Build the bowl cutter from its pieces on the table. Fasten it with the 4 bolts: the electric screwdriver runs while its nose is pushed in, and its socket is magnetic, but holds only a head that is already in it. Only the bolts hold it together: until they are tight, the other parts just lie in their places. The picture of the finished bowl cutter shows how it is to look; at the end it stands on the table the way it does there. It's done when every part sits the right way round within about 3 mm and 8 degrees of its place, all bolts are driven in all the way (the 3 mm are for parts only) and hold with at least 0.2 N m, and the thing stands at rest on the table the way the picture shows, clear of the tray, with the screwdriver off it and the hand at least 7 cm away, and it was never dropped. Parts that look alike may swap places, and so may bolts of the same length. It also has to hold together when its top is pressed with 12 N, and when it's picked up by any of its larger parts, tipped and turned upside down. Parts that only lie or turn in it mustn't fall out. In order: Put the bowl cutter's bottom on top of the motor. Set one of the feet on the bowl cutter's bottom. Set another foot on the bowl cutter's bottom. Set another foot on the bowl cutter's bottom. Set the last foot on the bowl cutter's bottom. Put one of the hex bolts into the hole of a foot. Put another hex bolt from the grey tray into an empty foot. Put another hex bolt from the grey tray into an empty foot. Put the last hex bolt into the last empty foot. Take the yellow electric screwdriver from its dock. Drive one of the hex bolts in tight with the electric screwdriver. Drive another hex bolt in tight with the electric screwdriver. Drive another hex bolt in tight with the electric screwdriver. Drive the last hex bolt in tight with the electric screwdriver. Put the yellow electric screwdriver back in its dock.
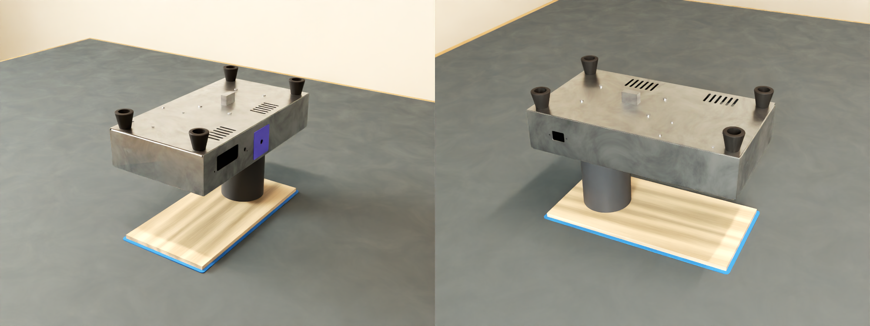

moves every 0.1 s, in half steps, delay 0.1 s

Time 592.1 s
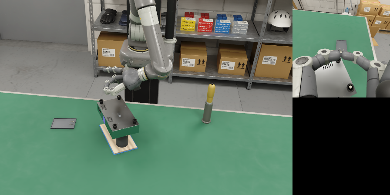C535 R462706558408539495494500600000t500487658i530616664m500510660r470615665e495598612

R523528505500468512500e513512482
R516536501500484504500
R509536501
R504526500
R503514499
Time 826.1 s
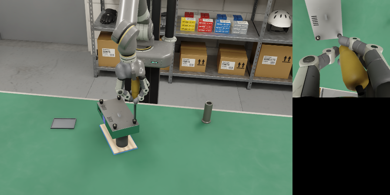C535 R494688518511599508595488529022t500485676i530502672m500530680r470502673e490597611

R500502500
R499504502
R499504502
R500506500
hold
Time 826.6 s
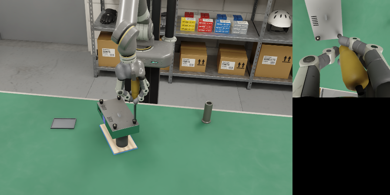C535 R493688518511599507595488529021t500485676i530502672m500530680r470502673e490597610

R500506500
hold
hold
hold
hold
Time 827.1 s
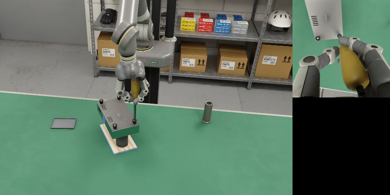C535 R493689518511599507595488529021t500485676i530502672m500530680r470502673e490598610

R500504500500500500500
hold
hold
hold
hold
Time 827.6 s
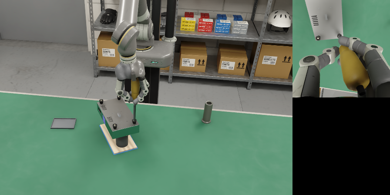C535 R493689518510599507595488529021t500485676i530502672m500530680r470502673e490598610

hold
hold
hold
hold
hold
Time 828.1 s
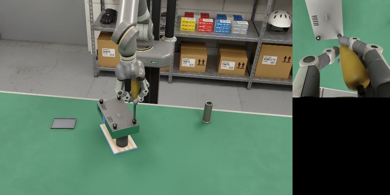C535 R493689518510599507595488529021t500485676i530502672m500530680r470502673e490598610

hold
hold
hold
Rm500466487
hold
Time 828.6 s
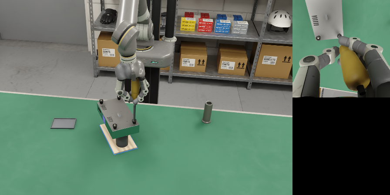C535 R493689518510599507595488529021t500485676i530502672m500530680r470502673e490598610

hold
hold
hold
hold
hold
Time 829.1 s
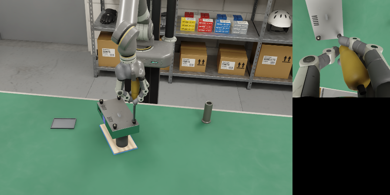C535 R493689518510599507595488529021t500485676i530502672m500530680r470502673e490598610

hold
R503506502
R503508502
R502508501
R502510501
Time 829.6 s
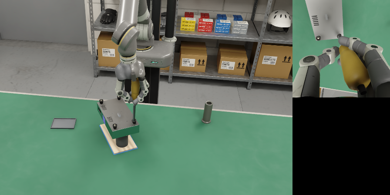C535 R493689518510599507595489529021t500485676i530502672m500530680r470502673e490597611

Rt500519492
hold
hold
hold
hold
R502502501
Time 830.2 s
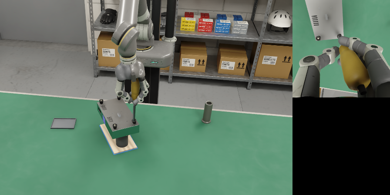C535 R493690518510599507595488529021t500485676i530502672m500530680r470502673e490598610

R502498501
R502496501
R502498501
R502498501
Rr500499500
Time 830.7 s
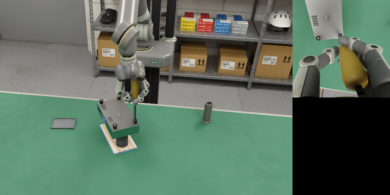C535 R493689518510599507595488530021t500485676i530502672m500530680r470502673e490598610

R500502500i500499500
Rt500520491
hold
R500500500
R500496500
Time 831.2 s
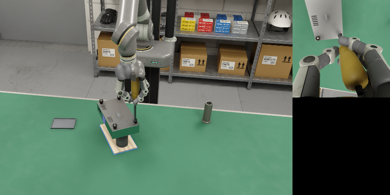C535 R493689518511599507595488529021t500485676i530501672m500530680r470501673e490598610

R500494500
hold
hold
R502496501
hold
